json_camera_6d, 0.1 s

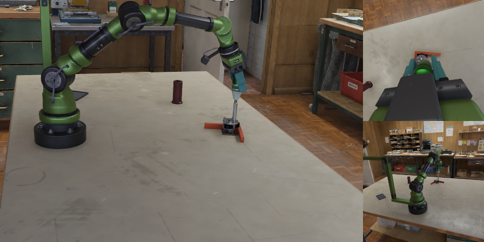R 203 -123 1687, 32 85 42, 25 35 -90, 41. Camera 633, 5 -94 -34
{"arm": {"position": [0.203, -0.123, 1.687], "rotation": [0.915, -0.391, 0.098, 0.247, 0.352, -0.903], "gripper": 0.041}}

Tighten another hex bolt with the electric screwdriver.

{"arm": {"position": [0.201, -0.124, 1.687], "rotation": [0.915, -0.390, 0.101, 0.247, 0.347, -0.905], "gripper": 0.001}}
